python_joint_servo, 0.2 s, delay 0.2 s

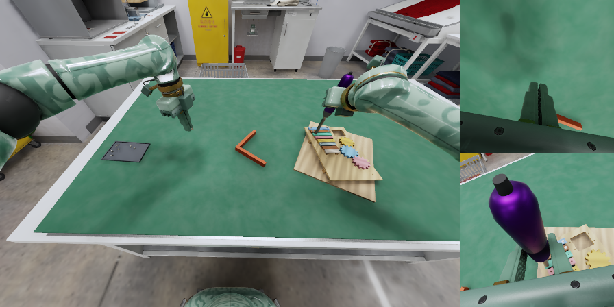R joints 84 57 -62 108 63 -90 -91, 672 -341 171, 76 -19 -62, -24 -97 -1, 31. L joints 110 26 -95 70 136 -103 141, 625 145 114, -6 -15 -99, 91 -41 1, 2. Torso joints 188. Base. Head 0 50. Camera 214 0 456, 65 0 -76, 0 -100 0
right.servo_j([1.458, 0.997, -1.085, 1.886, 1.096, -1.577, -1.587])
right.gripper.move(0.031)
left.servo_j([1.925, 0.457, -1.661, 1.222, 2.367, -1.793, 2.459])
left.gripper.move(0.002)
torso.move(0.188)
base.move(0.000, 0.000, 0.000)
head.move(0.001, 0.867)

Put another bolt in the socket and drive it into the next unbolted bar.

right.servo_j([1.457, 0.997, -1.087, 1.879, 1.105, -1.569, -1.604])
right.gripper.move(0.000)
left.servo_j([1.925, 0.456, -1.662, 1.220, 2.367, -1.793, 2.459])
left.gripper.move(0.000)
